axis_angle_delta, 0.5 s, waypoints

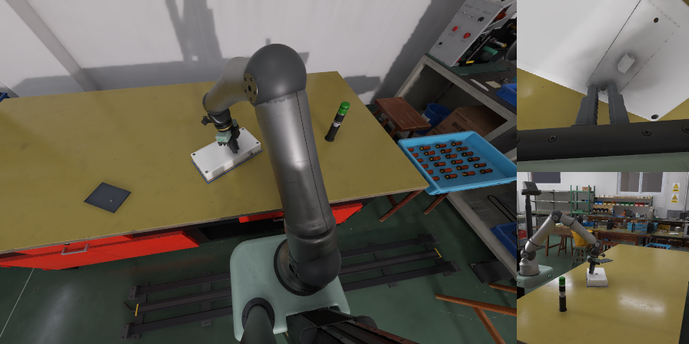R 514 156 70, -10 -21 -97, 90 -44 0, 12. Base. Camera 2 139 643, 55 -9 -83, -16 -99 0

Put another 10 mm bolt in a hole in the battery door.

position: 0.1 0.1 -0.4
base: 0.0 0.0 0.0
